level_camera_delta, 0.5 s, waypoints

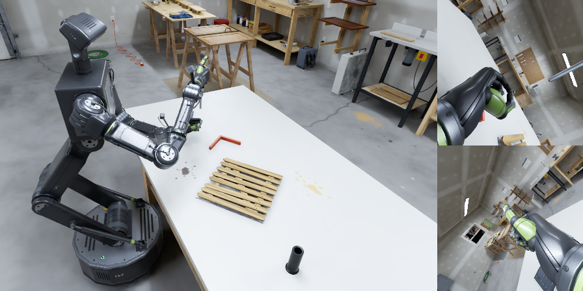R -94 509 1330, -47 -8 88, 88 -9 46, 0, tips 69 93 79, 22 41 73, 5 35 66, -11 33 63, -28 42 72. L -55 798 1281, 91 -23 -36, -37 -1 -93, 0, tips 18 -40 106, 19 -52 108, 6 -43 69, -10 -41 62, -21 -40 55. Base. Camera 942, 2 59 81, 100 -4 0

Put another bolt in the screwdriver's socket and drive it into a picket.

R499500500499500499501t496502500i500501496m500502495r500501496l500501499 L500500498500500499500t500498499i500501500m500500499r500500500l500500500 B500500500
